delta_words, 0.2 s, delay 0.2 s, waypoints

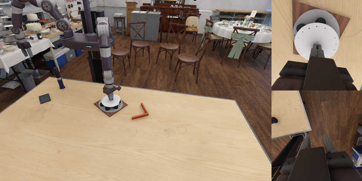R -980 525 1234, 0 100 1, -97 0 25, 48. L -185 719 858, 1 100 0, 64 0 77, 5. Base. Camera 782, 1 59 80, 100 -2 0

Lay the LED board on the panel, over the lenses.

R right 0 tipnear 1 L left 6 down 14 cw 4 close 5 B500500500
